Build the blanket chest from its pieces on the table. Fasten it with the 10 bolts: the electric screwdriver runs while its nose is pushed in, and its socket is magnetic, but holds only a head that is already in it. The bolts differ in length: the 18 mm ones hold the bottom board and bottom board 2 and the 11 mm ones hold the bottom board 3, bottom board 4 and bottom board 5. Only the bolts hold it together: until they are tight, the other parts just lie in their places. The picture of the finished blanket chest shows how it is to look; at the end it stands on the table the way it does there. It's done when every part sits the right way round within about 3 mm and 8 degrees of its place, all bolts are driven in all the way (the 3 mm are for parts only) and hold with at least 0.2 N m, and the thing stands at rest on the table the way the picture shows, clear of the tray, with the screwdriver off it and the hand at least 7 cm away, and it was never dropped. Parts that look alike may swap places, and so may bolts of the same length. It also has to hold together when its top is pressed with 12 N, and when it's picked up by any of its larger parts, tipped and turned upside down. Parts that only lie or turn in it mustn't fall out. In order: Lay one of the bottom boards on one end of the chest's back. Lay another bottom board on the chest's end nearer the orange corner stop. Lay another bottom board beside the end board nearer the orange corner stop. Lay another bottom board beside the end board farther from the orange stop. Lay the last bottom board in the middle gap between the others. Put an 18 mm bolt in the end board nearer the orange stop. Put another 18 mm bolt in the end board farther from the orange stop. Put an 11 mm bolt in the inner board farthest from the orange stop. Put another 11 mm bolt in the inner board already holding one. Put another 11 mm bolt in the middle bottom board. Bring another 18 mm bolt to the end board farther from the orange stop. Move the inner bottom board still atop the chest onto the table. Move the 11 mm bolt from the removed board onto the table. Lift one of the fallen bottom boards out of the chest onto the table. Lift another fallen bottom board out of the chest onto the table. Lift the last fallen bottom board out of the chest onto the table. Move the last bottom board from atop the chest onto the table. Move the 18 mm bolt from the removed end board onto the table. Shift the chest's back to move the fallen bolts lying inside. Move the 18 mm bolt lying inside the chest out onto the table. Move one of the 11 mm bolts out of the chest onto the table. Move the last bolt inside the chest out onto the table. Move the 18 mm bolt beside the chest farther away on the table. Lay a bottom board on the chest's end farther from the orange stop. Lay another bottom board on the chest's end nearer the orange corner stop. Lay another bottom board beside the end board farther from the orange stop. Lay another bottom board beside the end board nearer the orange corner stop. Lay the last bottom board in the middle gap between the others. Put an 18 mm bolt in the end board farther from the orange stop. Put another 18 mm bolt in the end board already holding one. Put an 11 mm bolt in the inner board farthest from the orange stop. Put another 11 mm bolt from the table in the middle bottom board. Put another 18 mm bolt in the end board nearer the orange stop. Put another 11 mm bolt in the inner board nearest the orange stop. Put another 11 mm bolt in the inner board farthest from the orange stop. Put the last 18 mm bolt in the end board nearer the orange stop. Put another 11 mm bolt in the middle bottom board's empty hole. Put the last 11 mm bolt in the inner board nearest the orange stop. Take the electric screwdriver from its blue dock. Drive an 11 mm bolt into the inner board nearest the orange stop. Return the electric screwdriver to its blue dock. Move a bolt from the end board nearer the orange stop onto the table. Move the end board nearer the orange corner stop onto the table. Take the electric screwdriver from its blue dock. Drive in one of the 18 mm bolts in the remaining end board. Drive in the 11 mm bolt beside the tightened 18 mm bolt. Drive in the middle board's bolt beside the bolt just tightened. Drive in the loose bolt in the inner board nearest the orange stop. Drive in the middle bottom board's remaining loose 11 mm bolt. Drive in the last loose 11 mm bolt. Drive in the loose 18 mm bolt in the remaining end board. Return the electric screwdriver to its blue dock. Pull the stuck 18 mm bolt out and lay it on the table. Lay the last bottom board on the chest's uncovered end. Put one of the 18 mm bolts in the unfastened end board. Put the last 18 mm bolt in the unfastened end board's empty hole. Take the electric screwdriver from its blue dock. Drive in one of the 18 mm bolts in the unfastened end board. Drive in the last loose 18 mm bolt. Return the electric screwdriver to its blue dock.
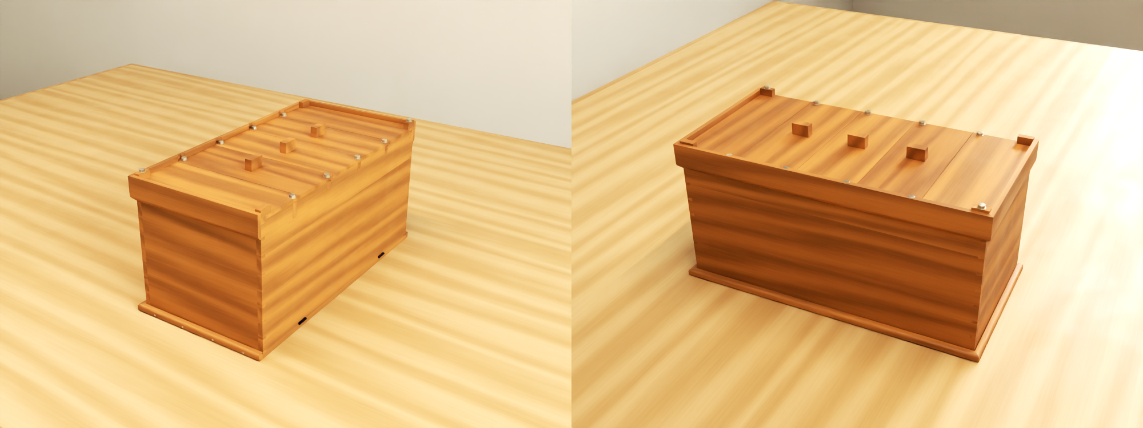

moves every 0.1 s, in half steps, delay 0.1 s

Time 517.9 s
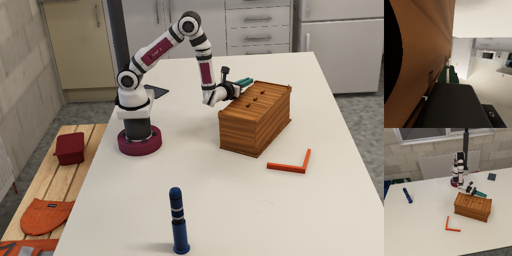C529 R543700693564511576423499564006

hold
hold
hold
hold
hold
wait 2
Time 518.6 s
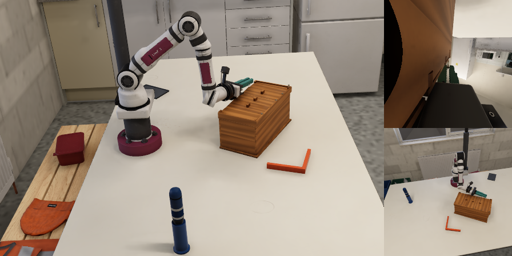C529 R543700693564511576423499564006

hold
hold
hold
hold
hold
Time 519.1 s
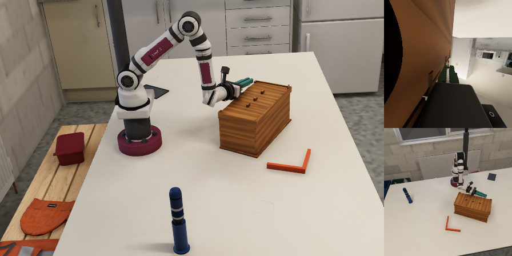C529 R543700693564511576423499564006

hold
hold
hold
hold
hold
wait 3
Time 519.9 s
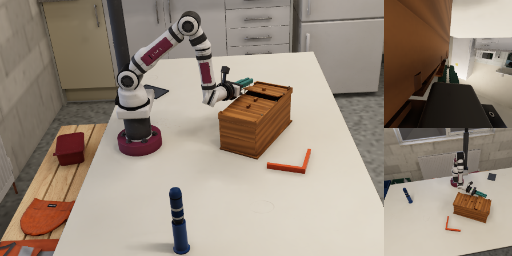C529 R543700693563511577423498564006

hold
hold
hold
hold
hold
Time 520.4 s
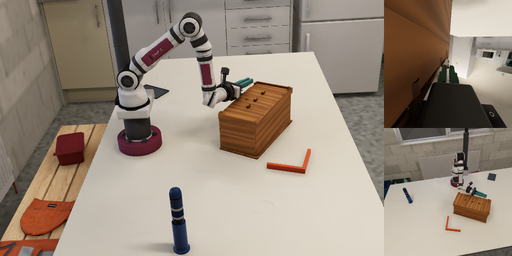C529 R543700693564510577423498564006

hold
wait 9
R500502498
hold
R502504498
R502506498
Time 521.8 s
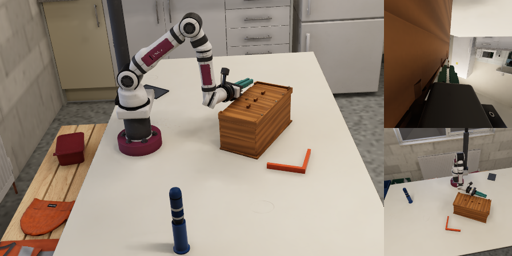C529 R543701693564510577423498564006

R502508498
R502508498
R502506498
R500504500
R500502500
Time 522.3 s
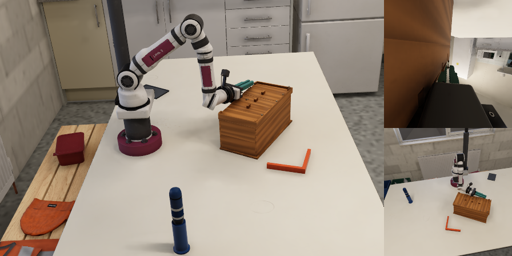C529 R544702693564510576424498565006

hold
hold
hold
hold
hold
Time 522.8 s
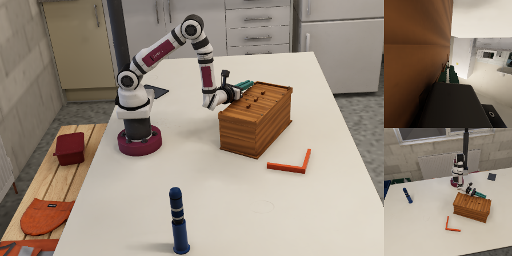C529 R544703693564510576424498564006

hold
hold
hold
hold
hold
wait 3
